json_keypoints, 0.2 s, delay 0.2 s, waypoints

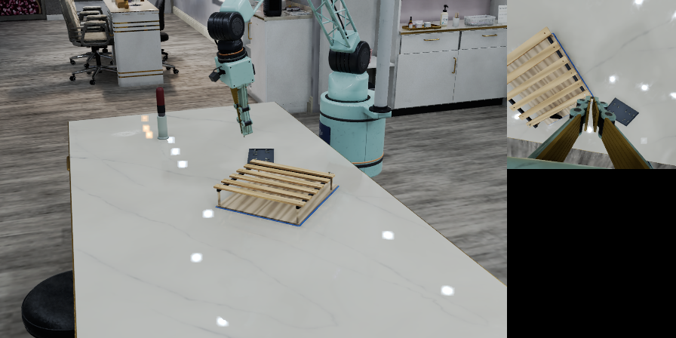R 636 530 184, -18 -7 -98, 13 -99 4, 5. Base. Camera 1115 2313 786, -25 -89 -38, -96 28 -1
{"arm": {"points": [657.8, 537.7, 301.7, 634.2, 542.1, 183.4, 637.5, 517.1, 184.5]}, "base": [0.0, 0.0, 0.000]}

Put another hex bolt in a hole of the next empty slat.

{"arm": {"points": [645.0, 579.1, 249.6, 650.9, 586.2, 129.5, 655.2, 566.7, 130.2]}, "base": [0.0, 0.5, 0.000]}
